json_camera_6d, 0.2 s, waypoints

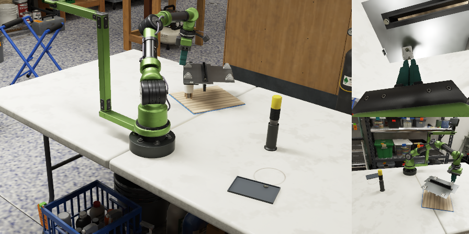R 31 -253 2182, -15 88 45, -4 45 -89, 6. Camera 1618, 3 -90 -43
{"arm": {"position": [0.031, -0.253, 2.182], "rotation": [0.988, 0.149, 0.036, -0.036, 0.454, -0.890], "gripper": 0.006}}

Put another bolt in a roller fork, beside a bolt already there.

{"arm": {"position": [0.030, -0.253, 2.183], "rotation": [0.990, 0.134, 0.038, -0.027, 0.453, -0.891], "gripper": 0.000}}
